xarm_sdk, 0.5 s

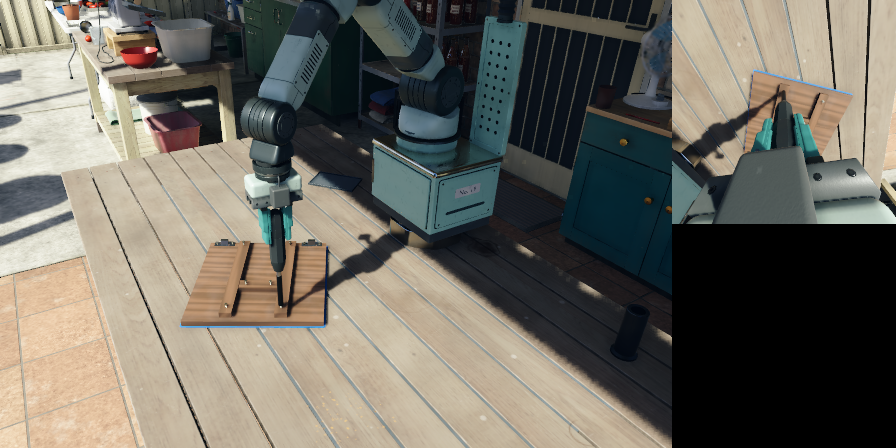R 488 139 205, 0 0 -100, 100 -10 0, 29. Camera 830 963 729, -43 -75 -49, -87 50 0
arm.set_servo_cartesian([488.5, 139.2, 204.7, -179.9, -0.2, 84.3])
arm.set_gripper_position(262)

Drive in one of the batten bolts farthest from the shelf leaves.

arm.set_servo_cartesian([487.6, 139.1, 205.6, -180.1, -0.3, 84.4])
arm.set_gripper_position(0)
